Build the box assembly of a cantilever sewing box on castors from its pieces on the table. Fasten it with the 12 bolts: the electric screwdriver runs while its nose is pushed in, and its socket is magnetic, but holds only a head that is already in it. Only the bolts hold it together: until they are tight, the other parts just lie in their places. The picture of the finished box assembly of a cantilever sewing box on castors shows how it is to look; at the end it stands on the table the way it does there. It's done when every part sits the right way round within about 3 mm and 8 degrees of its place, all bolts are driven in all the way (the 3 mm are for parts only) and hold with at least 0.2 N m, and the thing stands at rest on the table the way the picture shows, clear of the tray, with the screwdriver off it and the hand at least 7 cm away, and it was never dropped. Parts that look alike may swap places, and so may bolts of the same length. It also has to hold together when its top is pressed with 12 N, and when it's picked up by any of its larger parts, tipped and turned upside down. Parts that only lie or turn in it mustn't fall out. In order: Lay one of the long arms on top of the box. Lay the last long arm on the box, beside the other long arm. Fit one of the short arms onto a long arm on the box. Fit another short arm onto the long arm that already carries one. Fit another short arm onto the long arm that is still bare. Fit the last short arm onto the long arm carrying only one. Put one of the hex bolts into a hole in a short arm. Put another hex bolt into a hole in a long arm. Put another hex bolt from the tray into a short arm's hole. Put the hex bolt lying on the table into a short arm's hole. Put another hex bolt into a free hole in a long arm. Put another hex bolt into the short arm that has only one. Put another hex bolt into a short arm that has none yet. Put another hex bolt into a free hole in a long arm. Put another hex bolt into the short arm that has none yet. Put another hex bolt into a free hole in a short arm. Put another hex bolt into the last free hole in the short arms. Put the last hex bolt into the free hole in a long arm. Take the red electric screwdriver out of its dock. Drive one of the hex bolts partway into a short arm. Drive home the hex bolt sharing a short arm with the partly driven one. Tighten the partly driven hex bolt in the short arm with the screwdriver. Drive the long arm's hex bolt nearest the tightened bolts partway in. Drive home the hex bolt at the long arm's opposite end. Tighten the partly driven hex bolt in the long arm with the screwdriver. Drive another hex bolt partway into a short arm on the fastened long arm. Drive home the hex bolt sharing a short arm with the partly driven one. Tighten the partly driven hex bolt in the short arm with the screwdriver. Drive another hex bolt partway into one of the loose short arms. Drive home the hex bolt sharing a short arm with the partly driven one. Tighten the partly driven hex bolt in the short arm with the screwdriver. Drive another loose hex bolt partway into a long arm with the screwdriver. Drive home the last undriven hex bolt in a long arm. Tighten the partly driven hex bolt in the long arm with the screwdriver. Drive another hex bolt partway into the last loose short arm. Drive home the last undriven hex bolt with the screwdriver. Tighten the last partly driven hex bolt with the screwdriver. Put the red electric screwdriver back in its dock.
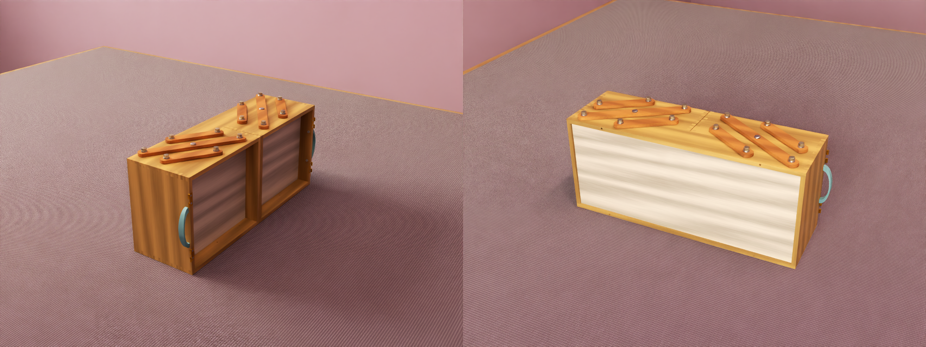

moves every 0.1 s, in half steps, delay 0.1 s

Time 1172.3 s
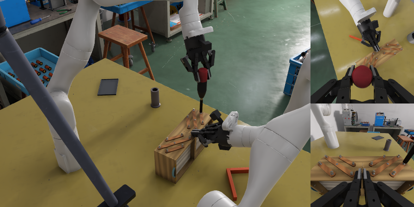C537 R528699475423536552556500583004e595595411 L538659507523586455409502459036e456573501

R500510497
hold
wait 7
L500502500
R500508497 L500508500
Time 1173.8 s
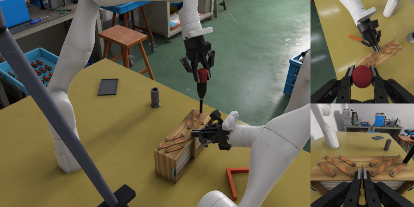C537 R528699475423536552556500583004e595595411 L537659507523586455409502459036e456573501

R500508497
R500510497
R500508497 L500508500
R498510499
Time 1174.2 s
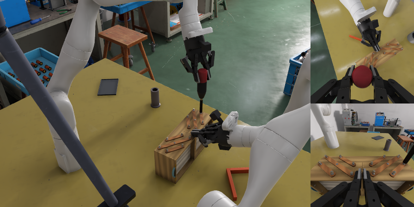C537 R528699475423536552556500583004e595595411 L537659507523586455409502459036e456573501

hold
L500508500
R500506497 L500510500
R500508497
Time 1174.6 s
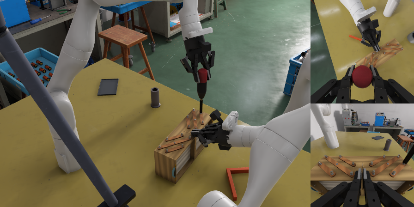C537 R528699475423536552556500583003e595595411 L537659507523586455409502459036e456573501

L500510500
hold
hold
R500510497
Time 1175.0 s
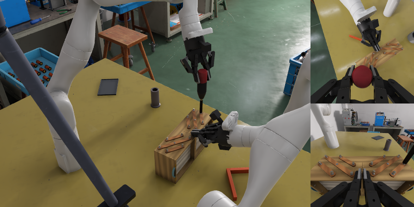C537 R528699475423536552556500583004e594595411 L537660507523586455409502459036e456573501

hold
hold
hold
hold
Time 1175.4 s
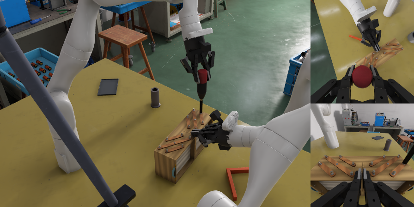C537 R528699475423536552556500583004e595595411 L537660507523586455409502459036e456573501

hold
L500504500
L502498501
L502496501
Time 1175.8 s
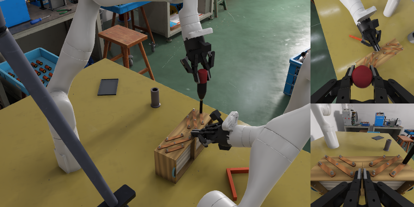C537 R528699475423536552556500583003e595595411 L537660507523586455409502459036e456573501

hold
hold
hold
R501506498
R500508497
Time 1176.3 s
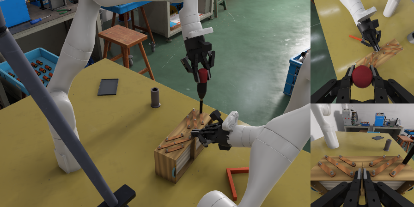C537 R528699475423536552556500583004e595595411 L538659507522586455409502459036e456573501

R500506497
hold
R500510497
hold
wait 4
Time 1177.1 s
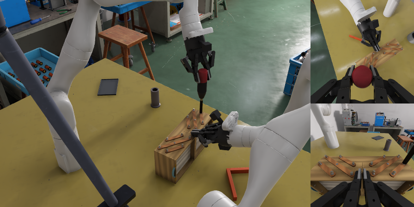C537 R528699475423536552556500583004e595595411 L538659507522586455409502459036e456573501

R500506497
R498510499
hold
hold
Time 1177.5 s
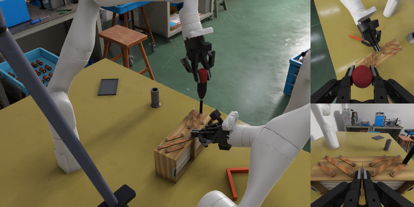C537 R528699475423536552556500583004e595595411 L538659507522586455409502459036e456573501

hold
R500508497
hold
hold
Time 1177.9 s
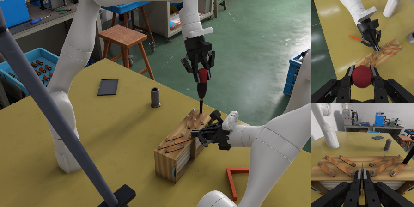C537 R528699475423536552556500583004e595595411 L538659507522586455409502459036e456573501

R498510499
hold
hold
hold
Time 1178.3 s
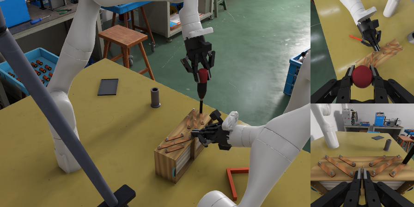C537 R528699475423536552556500583004e595595411 L538659507522586455409502459036e456573501

hold
R500508497
R500510497
hold
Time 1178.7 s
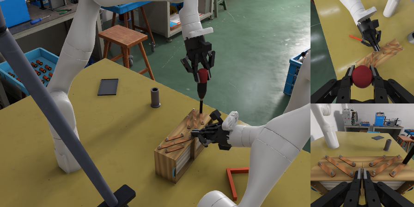C537 R528699475423536552556500583004e595595411 L538659507522586455409502459036e456573501

L500498500
L500494500
L500488500
L500478500
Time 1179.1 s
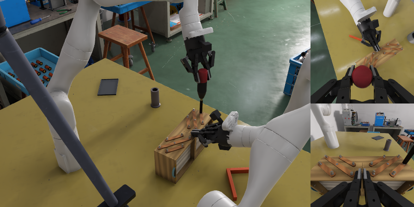C537 R528699475423536552556500583004e595595411 L538659507522586455409502459036e456573501

R501508498 L500470497
R500512497 L499470492
R500510497 L499474479
L501476466500500500500
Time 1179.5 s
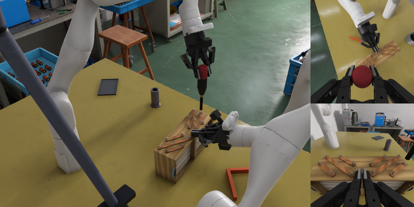C537 R528699475423536552556500583004e595595411 L537654506523586455409502458036e455572500

L502484451
L504490445
L502490451
L501492466
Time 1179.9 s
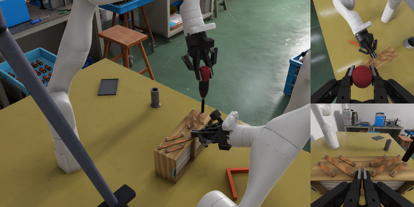C537 R528699475423536552556500583004e595595411 L538651496523586455409502458036e453570495

L499494482
L499496492
hold
hold
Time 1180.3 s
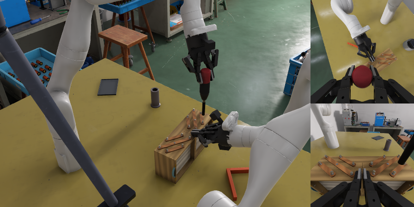C537 R528699475423536552556500583004e595595411 L538650492522586455409502459036e451569493

hold
hold
hold
hold
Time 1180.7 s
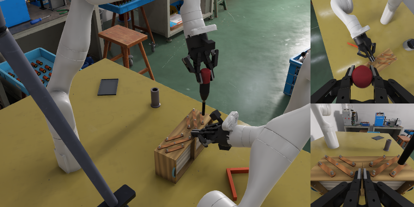C537 R528699475423536552556500583003e595595411 L538650492523586455409502459036e451569493

hold
hold
hold
hold
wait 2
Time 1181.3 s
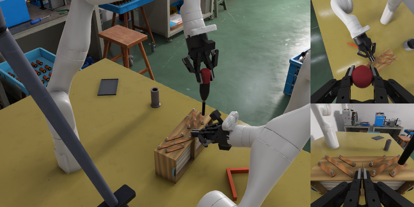C537 R528699475423536552556500583004e595595411 L538651492523586455409502459036e451569493

hold
hold
hold
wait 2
R501508498
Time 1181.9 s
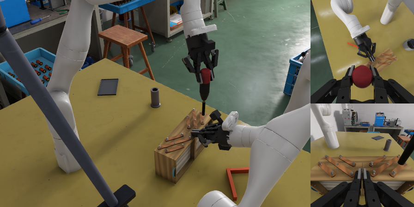C537 R528699475423536552556500583003e595595411 L538651492523586455409502459036e451569493

R500510497
hold
hold
hold
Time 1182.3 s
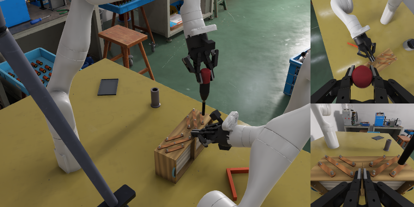C537 R528699475423536552556500583004e595595411 L538650492523586455409502459036e451569493

R501508498
R500510497
R501508498
R500510497
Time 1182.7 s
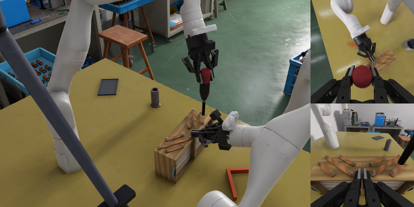C537 R528699475423536552556500583003e595595411 L538650492523586455409502459036e451569493

hold
hold
hold
hold
R500508497
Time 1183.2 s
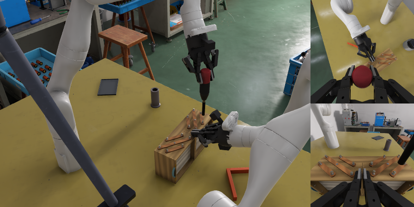C537 R528699475423536552556500583004e595595411 L538650492523586455409502459036e451569493

R500510497
R500510500
hold
hold
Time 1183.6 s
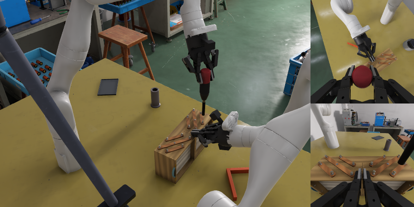C537 R528699475423536552556500583004e595595411 L538651492523586455409502459036e451569493

R500508497
R500510497
hold
hold
hold
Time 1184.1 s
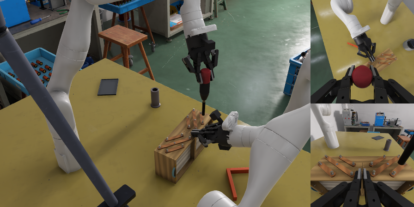C537 R528699475423536552556500583003e595595411 L538650492523586455409502459036e451569493

hold
hold
hold
hold
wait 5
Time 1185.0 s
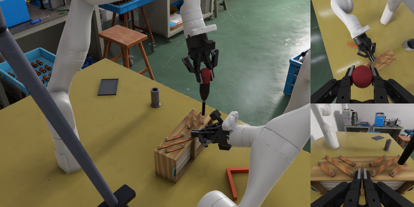C537 R528699475423536552556500583004e595595411 L538650492523586455409502459036e451569493

hold
hold
hold
hold
hold
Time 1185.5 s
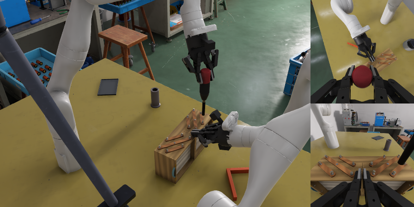C537 R528699475423536552556500583003e595595411 L538650492523586455409502459036e451569493

hold
hold
hold
hold
hold
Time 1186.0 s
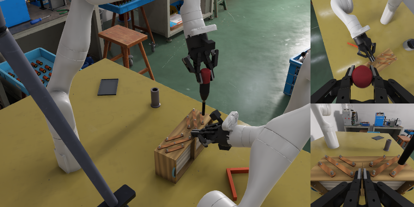C537 R528699475423536552556500583003e595595411 L538650492523586455409502459036e451569493

hold
hold
hold
hold
L500498500502504501500
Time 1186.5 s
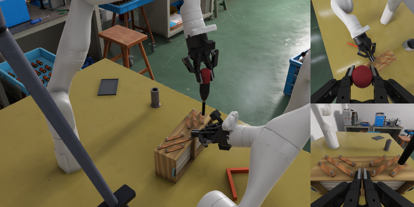C537 R528699475423536552556500583004e595595411 L538650492523586455409502459036e451569493

L500500500502508501500
L500500500499516502500
L499500502499520502500
L500500503500526500500
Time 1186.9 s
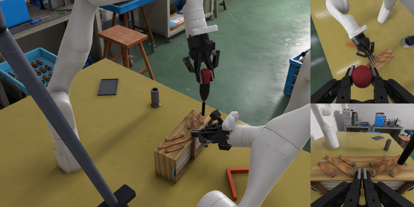C537 R528699475423536552556500583004e595595411 L538651492518587454406502466036e454570494

L500502500498532499500
L500502500500534500500
R501508498 L499502502500534500500
L498500499500534500500
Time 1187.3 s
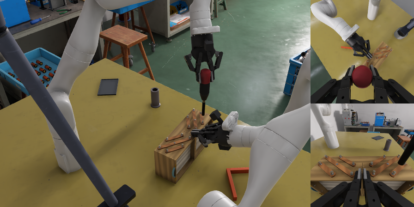C537 R528699475423536552556500583003e595595411 L538651492507587451401502488036e460575498

L500502500499532502500
R500508497 L500500500500528500500
R500510497 L501500498500522500500
R501508498 L500500500500514500500
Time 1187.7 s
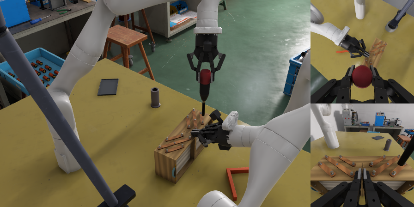C537 R528699475423536552556500583004e594595411 L537651492497587450401502510036e468580501

R500510497 L500502500
L498500499498502499500
L500496500
L499496502500500500500
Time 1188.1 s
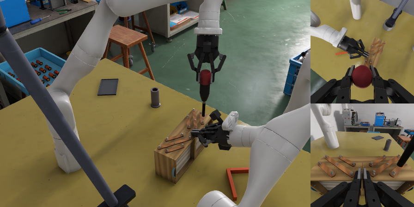C537 R528699475423536552556500583004e595595411 L537652492494587450401502515036e470582502

hold
hold
hold
hold
hold
